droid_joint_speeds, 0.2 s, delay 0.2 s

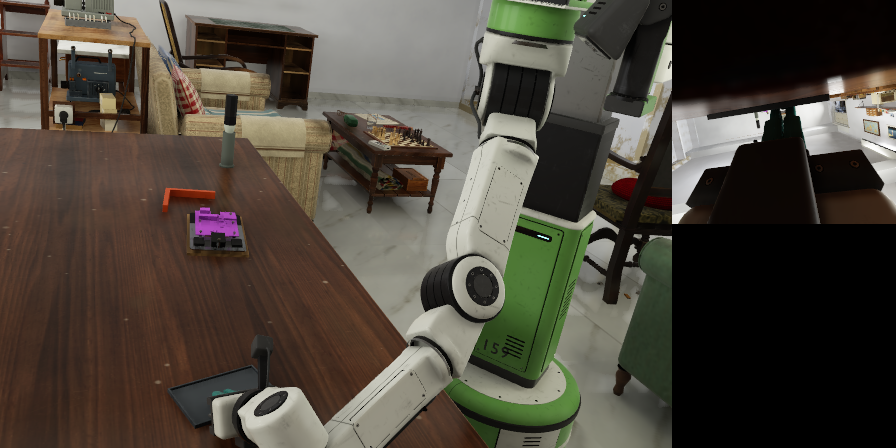R joints -23 45 61 36 -100 -94 -63, 816 -162 21, -40 -79 -47, 89 -46 0, 6. Torso joints 429. Base. Camera 1428 366 629, -79 -49 -36, -57 81 13

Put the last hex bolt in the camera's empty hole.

[-0.16, -0.04, 0.06, 0.48, 0.14, 0.01, -0.32, 1.00, 0.000, 0.000, 0.000, 0.00]
